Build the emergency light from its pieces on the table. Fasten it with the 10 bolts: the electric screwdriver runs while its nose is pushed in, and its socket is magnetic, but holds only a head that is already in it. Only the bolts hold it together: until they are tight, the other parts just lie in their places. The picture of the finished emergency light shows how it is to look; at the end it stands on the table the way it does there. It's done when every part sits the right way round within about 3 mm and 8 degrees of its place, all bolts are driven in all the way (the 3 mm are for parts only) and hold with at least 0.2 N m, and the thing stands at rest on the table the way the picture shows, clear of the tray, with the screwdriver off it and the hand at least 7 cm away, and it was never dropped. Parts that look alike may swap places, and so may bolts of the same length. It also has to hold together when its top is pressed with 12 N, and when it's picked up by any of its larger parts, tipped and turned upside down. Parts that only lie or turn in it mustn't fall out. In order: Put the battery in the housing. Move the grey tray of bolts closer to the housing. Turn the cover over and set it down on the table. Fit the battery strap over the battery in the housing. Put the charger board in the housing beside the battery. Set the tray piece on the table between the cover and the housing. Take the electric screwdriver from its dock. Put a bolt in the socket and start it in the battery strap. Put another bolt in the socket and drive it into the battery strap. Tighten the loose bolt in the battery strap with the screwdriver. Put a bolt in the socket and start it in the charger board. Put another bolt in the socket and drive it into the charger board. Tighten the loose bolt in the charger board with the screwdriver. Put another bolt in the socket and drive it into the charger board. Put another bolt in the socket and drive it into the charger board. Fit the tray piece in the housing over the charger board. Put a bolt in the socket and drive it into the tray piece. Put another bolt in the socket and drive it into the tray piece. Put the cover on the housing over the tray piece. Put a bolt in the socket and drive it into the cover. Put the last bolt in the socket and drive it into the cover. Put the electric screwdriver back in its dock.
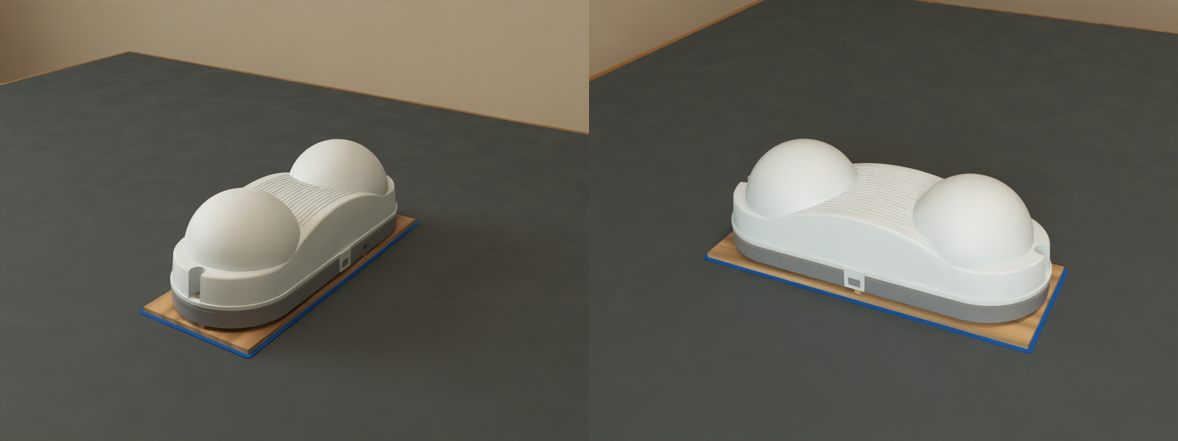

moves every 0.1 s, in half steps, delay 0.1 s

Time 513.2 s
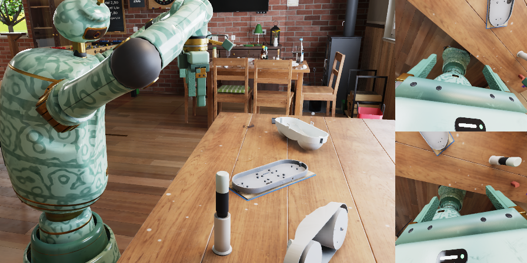C518 R500549474503600499522498402110e474515410 L490546539498600498524499403110e458508601

R498498499 L498498499
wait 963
R498494499 L498494499e490484499
R496480499e492476500 L496480499e478456496
R496464501501500498500e485456502 L494462498501500498500e471440492
R494450500e481442503 L494450500e472434490
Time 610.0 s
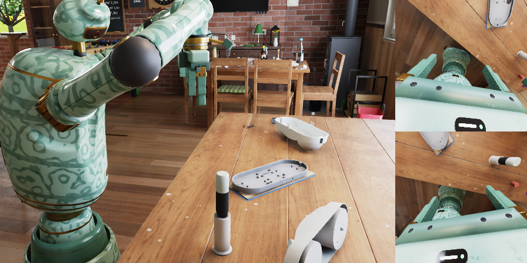C518 R500547474503600499522498402110e473513410 L491544539498600499524499403110e456503601

R496444499e482438503 L496446501e474434491
R500438500e482430505 L500438500e476428489
R498436499e482426505 L500434500e479428488
R498436499e484424504 L500436500e482428489
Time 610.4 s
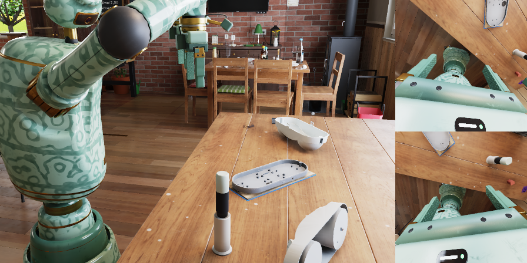C518 R499535474504600499522498402110e468500411 L490532539499600499524499403110e449489598

R500442500e489430503 L500440500e487430488
R502452501e493438502 L502450501e493436490
R502464501e500452500 L502462501500500506500e496446491
R502478501500500500500e502466499 L502476501e500458494
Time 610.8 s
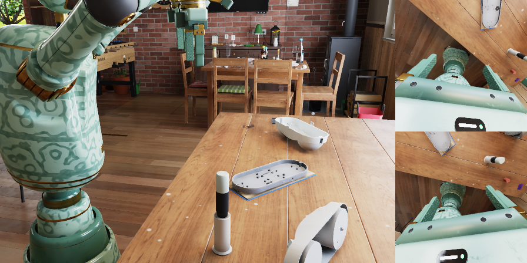C518 R499523474504600499522498402110e464486413 L490520539501600498524498403110e446478596

R502492501 Le503476497
hold
R500500500500500500500
hold
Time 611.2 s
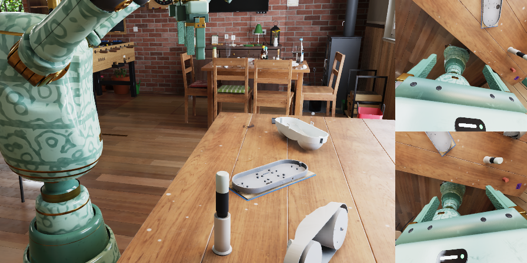C518 R500520474503600499522498402110e464481413 L490517538499600498524499403110e446472595

L500496500500500500500
hold
hold
hold
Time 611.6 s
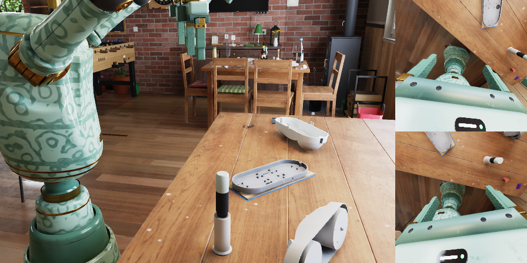C518 R500520474503600499522498402110e464481413 L491517539499600498524499403110e446472595

hold
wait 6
R499502504502500501500
R497506510505502504500
R496510515509506505500
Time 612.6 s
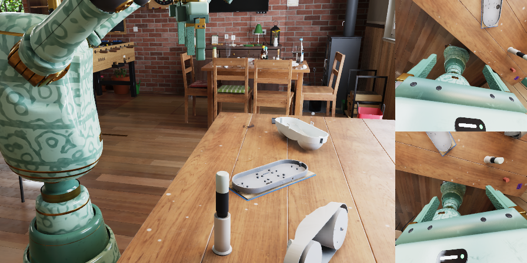C518 R500521475503600500521499402110e464481413 L491517539499600498524499403110e446472595

R496516522512508508500
R494520529516510509500e509516498
R492522537520512512500
R488522544525516515500e509522496
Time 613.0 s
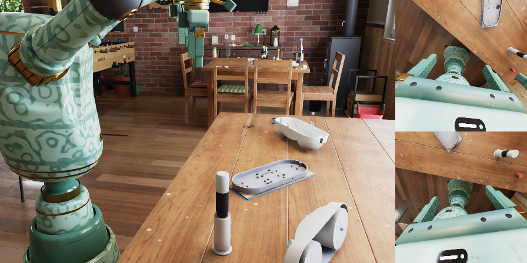C518 R498525481496599512513512402110e467486413 L491517539499600498524499403110e446472595

R487522553530522521500e508524494
R485520560534528526500
R484516566537534531500e511536491
R482510570539538538500
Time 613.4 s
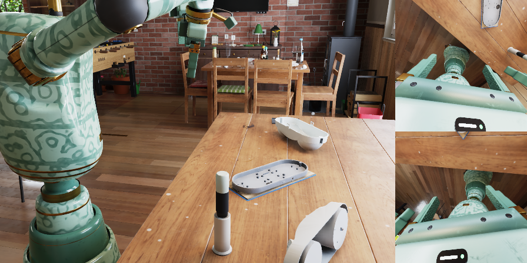C518 R496529492485593533494532405110e469490412 L491517539499600498524499403110e446472595

R485500575541544545500e509540490
R491492576543552554500 Le500504500
R500482573543556562500e505546489
R514476568542562574500
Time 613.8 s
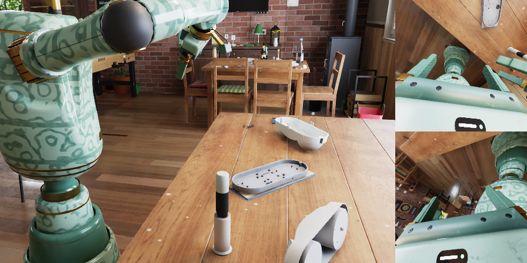C518 R494529510472566569443546432110e471502410 L491517539498600498524499403110e446472595

R531466561541566582500e499546487
R547470546541570592500
R572472531539572604500
R594486514539574613500
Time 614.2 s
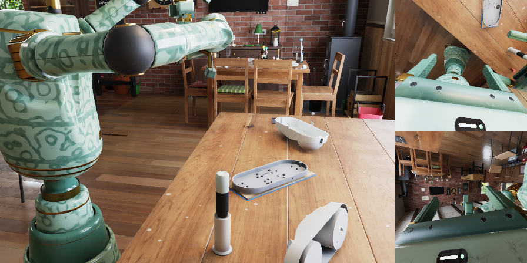C518 R501523520480531593404512475110e472509409 L490517539499600498524499403110e446472595

R607502495540574617500
R608514478539572613500
R600512470536566601500
R578492472531560581500
